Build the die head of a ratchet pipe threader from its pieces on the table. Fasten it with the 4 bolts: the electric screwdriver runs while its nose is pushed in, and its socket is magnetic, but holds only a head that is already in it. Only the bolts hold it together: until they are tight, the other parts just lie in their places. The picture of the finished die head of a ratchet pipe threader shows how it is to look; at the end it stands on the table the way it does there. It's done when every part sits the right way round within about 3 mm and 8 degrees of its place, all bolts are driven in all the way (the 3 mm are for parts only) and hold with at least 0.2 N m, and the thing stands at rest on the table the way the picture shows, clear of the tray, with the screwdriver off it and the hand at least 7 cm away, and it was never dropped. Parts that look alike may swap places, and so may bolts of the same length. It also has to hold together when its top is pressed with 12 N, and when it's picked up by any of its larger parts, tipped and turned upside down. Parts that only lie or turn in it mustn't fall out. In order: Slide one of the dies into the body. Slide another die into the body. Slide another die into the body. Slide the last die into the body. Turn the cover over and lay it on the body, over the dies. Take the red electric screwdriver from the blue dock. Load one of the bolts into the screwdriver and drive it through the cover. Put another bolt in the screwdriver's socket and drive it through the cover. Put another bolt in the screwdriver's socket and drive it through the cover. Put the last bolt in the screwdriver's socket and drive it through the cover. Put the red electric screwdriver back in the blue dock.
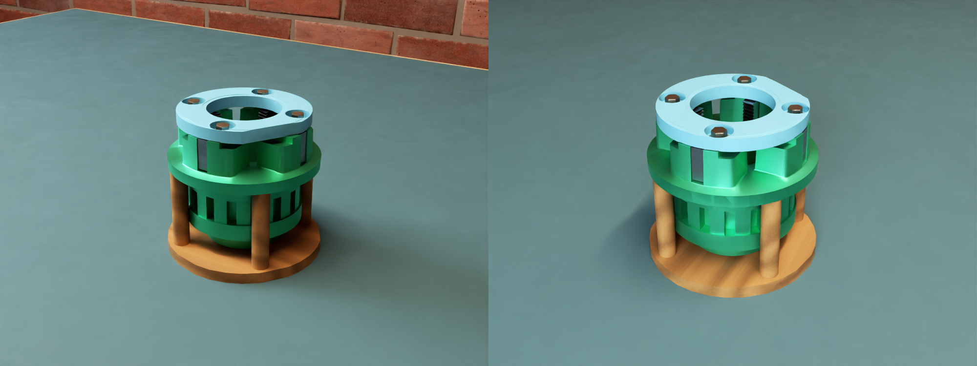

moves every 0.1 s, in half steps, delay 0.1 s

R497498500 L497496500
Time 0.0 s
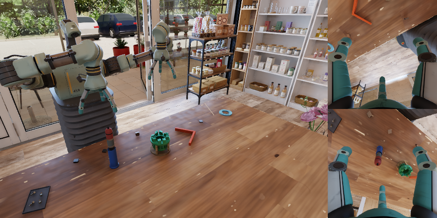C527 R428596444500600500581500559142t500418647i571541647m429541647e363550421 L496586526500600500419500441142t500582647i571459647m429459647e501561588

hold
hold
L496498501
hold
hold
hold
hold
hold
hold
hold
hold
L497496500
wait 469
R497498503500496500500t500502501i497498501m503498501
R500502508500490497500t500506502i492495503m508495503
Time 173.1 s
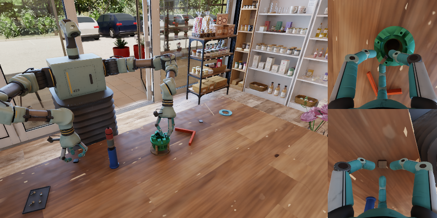C527 R385668442500600499540501592037t500474632i523514632m477514632e332579407 L502649467495594467402502519035t500525647i521488646m478486647e506574554

L501480501
L493468504
L486460506
L480460509
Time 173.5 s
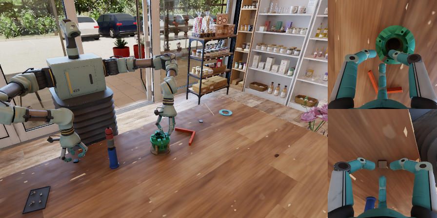C527 R385668442500600499540501592037t500474632i523514632m477514632e332579407 L503647467495594467402502519034t500525647i522488646m478487646e506573555

L477464509
L482478507
hold
hold
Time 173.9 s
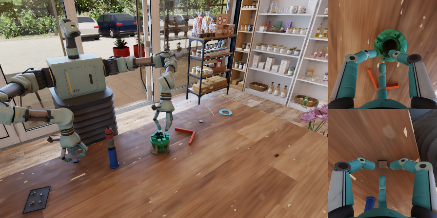C527 R385668442500600499540501592037t500474632i523514632m477514632e332579407 L500641468495594466402502518034t500525647i522488646m478487646e506570557

hold
L499498501
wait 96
R499500501
R499502501
R497506500
R497508500
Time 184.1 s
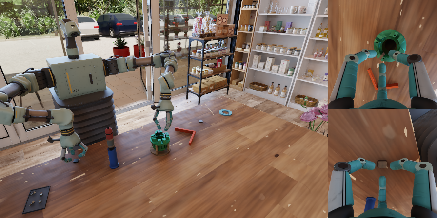C527 R385668442500600499540501592037t500474632i523514632m477514632e333579407 L500641468495594467402502518034t500525647i522488646m478487646e506570557

R497512500
R499512501
R499512501
R497510500
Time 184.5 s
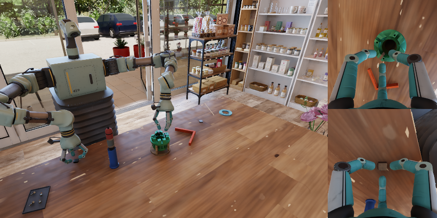C527 R385671442500600499540501592037t500474632i523514632m477514632e333581407 L500641468495594467402502518034t500525647i522488646m478487646e506570557

R496510501501500499500
R496510501
R499510501
R499512501
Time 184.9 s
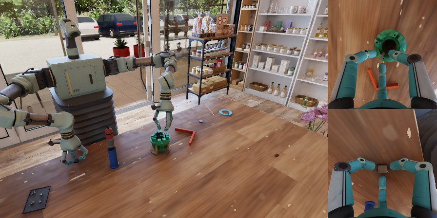C527 R384673442500600500540500592037t500474632i523514632m477514632e332583407 L500641468495594467402502518034t500525647i522488646m478487646e506570557

R499512501
R499512501
R499510501
R499506501
